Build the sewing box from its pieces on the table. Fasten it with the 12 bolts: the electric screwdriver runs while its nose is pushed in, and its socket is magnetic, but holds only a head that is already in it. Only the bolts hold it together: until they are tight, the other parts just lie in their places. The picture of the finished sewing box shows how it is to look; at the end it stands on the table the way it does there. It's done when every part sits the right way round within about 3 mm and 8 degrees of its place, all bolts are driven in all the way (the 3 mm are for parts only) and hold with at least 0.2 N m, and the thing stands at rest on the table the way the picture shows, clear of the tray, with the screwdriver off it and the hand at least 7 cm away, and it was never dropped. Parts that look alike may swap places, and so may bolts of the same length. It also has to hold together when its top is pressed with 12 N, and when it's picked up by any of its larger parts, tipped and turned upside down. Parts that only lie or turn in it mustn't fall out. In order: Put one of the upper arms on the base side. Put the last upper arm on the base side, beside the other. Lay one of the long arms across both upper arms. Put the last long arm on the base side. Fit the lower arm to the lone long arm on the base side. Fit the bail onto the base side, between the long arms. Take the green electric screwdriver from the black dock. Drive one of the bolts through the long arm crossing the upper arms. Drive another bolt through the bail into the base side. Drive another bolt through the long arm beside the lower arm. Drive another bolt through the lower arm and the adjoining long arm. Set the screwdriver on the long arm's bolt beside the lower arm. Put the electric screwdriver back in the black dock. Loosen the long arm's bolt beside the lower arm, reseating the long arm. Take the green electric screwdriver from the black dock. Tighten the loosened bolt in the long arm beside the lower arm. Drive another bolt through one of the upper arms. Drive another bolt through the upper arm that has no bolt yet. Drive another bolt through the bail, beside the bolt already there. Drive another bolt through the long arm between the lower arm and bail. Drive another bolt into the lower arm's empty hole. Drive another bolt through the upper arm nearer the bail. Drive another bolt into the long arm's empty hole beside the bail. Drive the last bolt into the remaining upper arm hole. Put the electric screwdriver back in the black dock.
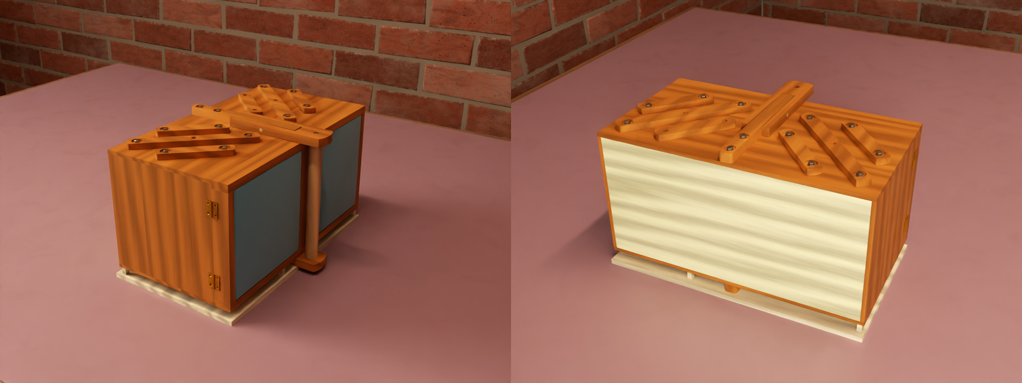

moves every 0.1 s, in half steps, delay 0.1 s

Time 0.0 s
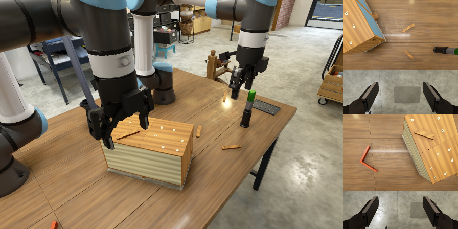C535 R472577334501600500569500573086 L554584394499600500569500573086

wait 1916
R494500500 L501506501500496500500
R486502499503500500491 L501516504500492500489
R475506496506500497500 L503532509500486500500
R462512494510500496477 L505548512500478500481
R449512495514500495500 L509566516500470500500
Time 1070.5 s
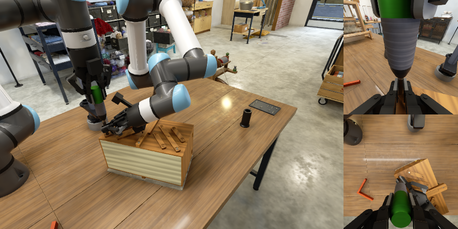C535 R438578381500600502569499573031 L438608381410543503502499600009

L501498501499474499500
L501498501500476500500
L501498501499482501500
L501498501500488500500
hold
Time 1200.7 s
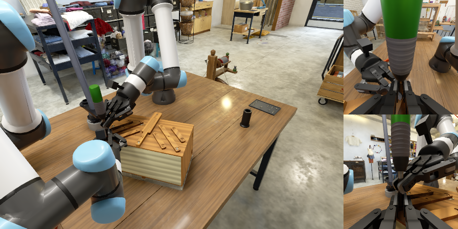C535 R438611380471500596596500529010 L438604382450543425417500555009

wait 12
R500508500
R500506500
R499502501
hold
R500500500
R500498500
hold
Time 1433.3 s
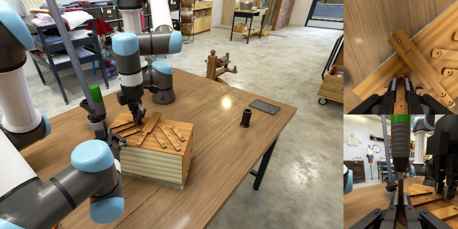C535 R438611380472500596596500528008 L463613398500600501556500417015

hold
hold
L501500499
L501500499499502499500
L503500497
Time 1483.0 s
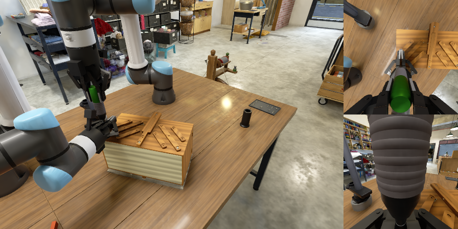C535 R441608394524511596597499476003 L438577380500600501597500476031

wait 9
R500504500
hold
R500506500
hold
R500506500
hold
hold
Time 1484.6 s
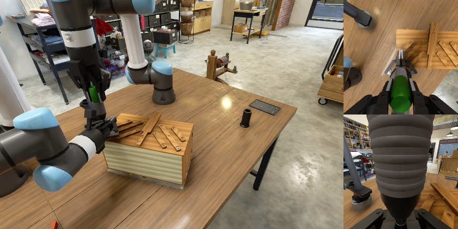C535 R441608393524512596597500476003 L438577380500600501597500476031

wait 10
R500504500
R500502500
R500500500
hold
hold
hold
hold
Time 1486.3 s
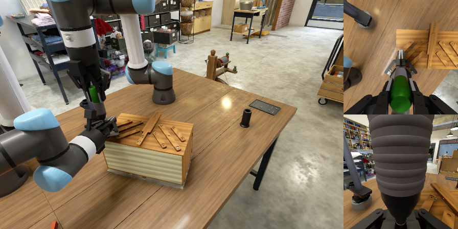C535 R441608393524511596597499476003 L438577380500600501597500476031

hold
hold
hold
hold
hold
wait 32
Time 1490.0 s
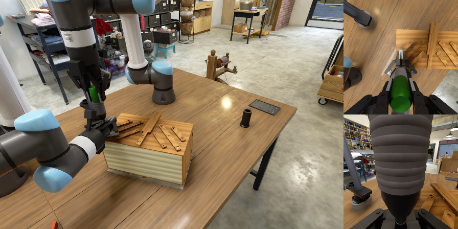C535 R441608393524511597597500476003 L438577380500600501597500476031

hold
hold
hold
R500500500500500500514
R500500500500500500508
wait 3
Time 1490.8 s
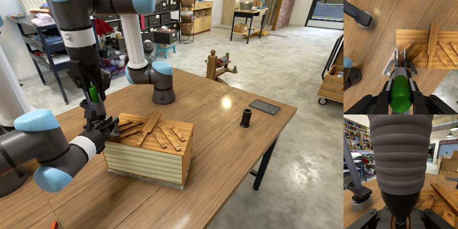C535 R441608393524511597597500476020 L438577380500600501597500476031

hold
R500500500500500500504
hold
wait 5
R501498501
R501494501
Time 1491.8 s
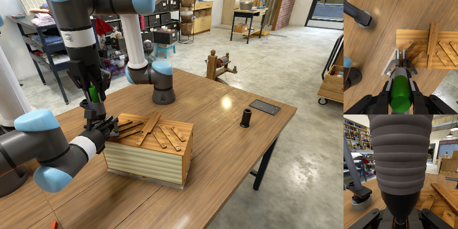C535 R441608393524511597597500476014 L438577380500600501597500476031

hold
hold
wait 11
R500498500500500500486
hold
hold
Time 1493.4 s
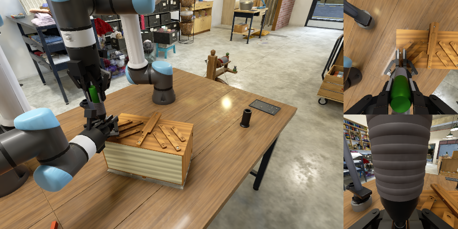C535 R441607394524511597597500476014 L438577380500600501597500476031

hold
hold
hold
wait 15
R500502500
hold
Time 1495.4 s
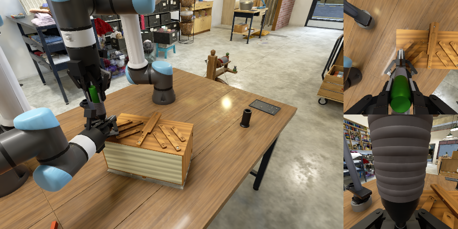C535 R441607394524511597597500476002 L438577380500600501597500476031

R500504500
hold
hold
hold
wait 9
R500504500
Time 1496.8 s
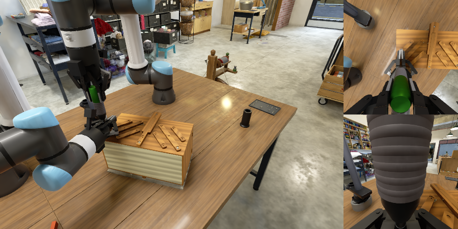C535 R441607394524512596597500476002 L438577380500600501597500476031

hold
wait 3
R500504500
hold
hold
hold
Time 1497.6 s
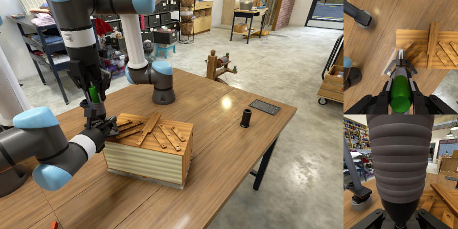C535 R441607394524512596597499476002 L438577380500600501597500476031

hold
hold
hold
hold
R500504500
R500506500
hold
hold
hold
R500506500
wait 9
R500506500
hold
R500508500
hold
hold
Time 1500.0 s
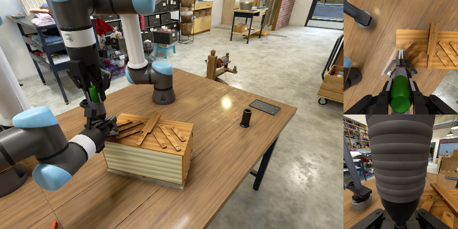C535 R441608393524513596597499476003 L438577380500600501597500476031

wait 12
R499504501
R499502501
hold
hold
hold
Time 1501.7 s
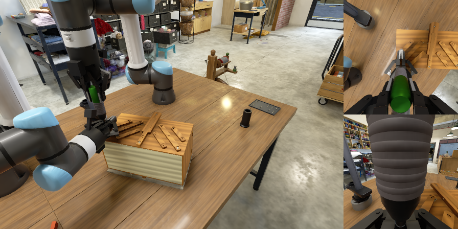C535 R441608394524512596597499476003 L438577380500600501597500476031

hold
hold
hold
hold
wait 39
R500502500503500500514
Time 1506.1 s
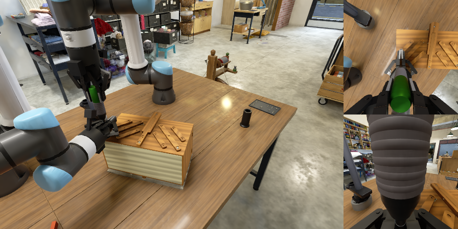C535 R441608394524512596597499476002 L438577380500600501597500476031

R500502500503500500508
hold
hold
hold
hold
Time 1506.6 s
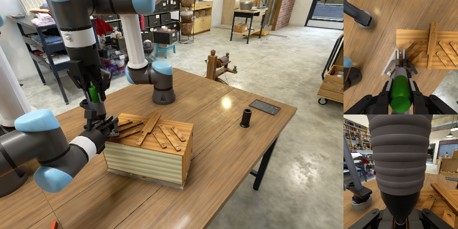C535 R441608394524511597597500476014 L438577380500600501597500476031

hold
hold
R500498500
hold
R500496500
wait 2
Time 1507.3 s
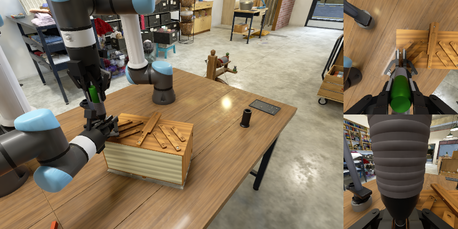C535 R441607393524510597597500476014 L438577380500600501597500476031

R500500500500500500486
hold
hold
hold
hold
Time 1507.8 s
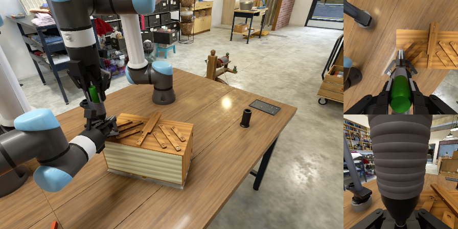C535 R441607394524510597597500476002 L438577380500600501597500476031

hold
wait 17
R494500500500488500500
R486500502500468500500
R480500502500454500500
R477500499500448500500
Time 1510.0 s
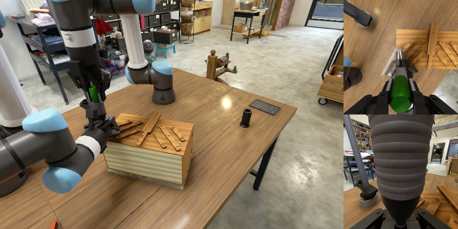C535 R438607394504511599600499496002 L438577380500600501597500476031

R477502496501448501500
R479502495501448501500
R485502495501460499500
R492500497
R499500499501494501500
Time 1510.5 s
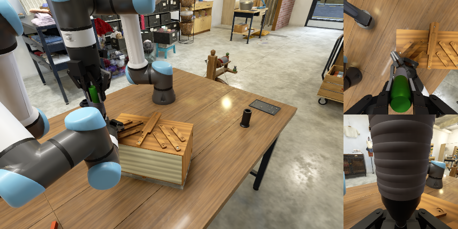C535 R434607393468511594595499532002 L438577380500600501597500476031

hold
hold
hold
hold
hold
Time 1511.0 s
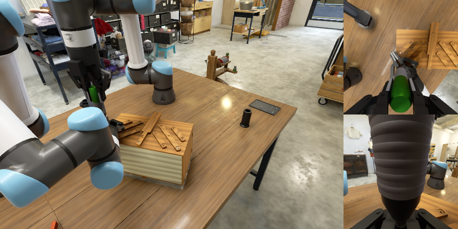C535 R434607393468511594595499533002 L438577380500600501597500476031

R501502499500498500514
hold
hold
hold
hold
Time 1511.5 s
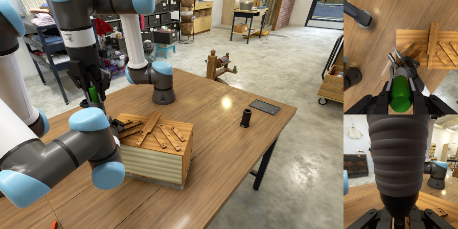C535 R434608393467511594594499533020 L438577380500600501597500476031

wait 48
R501498501500504500500
R504498502500508500496
R507498502500516500500
R510500502500524500500
R513500502500530500500
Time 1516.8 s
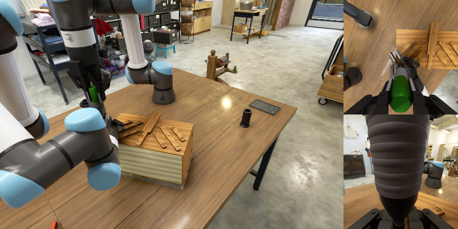C535 R435607393473511596596499527017 L438577380500600501597500476031

R514500503500534500500
R514500503500534500500
R514502501500534500500
R514500498500534500500
R514498498497532500500
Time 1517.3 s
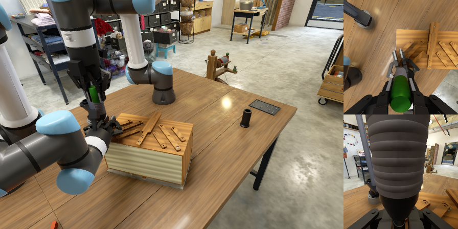C535 R438607394503510599600500497016 L438577380500600501597500476031

R510498499497526500500
R506498500500518500500
R504500499500510500500
R501500499
hold
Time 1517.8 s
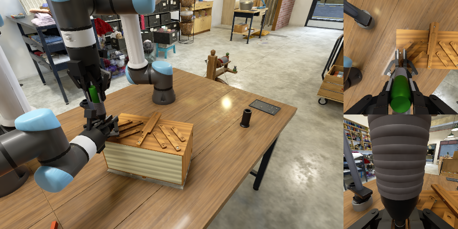C535 R441607393523511597597499477016 L438577380500600501597500476031

hold
hold
hold
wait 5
R500500500500500500484
hold
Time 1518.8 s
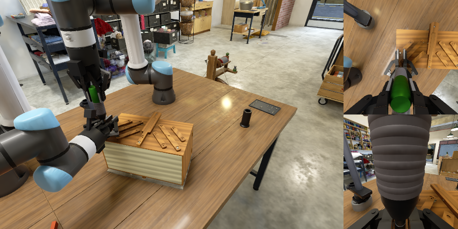C535 R441607393523511597597499477006 L438577380500600501597500476031

hold
hold
hold
hold
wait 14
R499500499500498500500
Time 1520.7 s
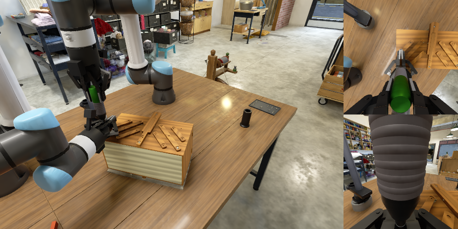C535 R441607393524511597597499476003 L438577380500600501597500476031

R499498499500494500500
R496498498500492500500
R496498498500490500500
R494500497500490500500
R496500498500492500500
